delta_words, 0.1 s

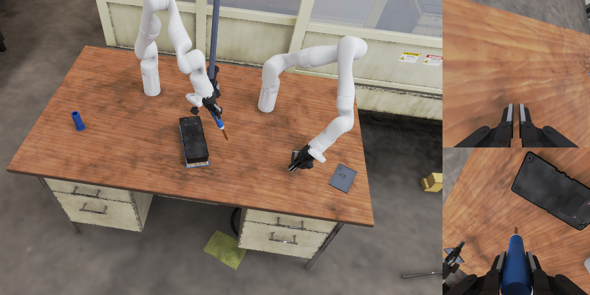R 35 1124 1071, 33 94 4, -63 19 76, 30. L 418 1329 939, -52 84 -15, -84 -47 28, 7. Camera 2151, 4 79 62, 100 -5 0

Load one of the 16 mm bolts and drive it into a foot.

R left 24 up 13 away 45 tipaway 1 cw 3 tipleft 6 close 30 L right 24 up 1 away 4 tipaway 7 ccw 15 open 1
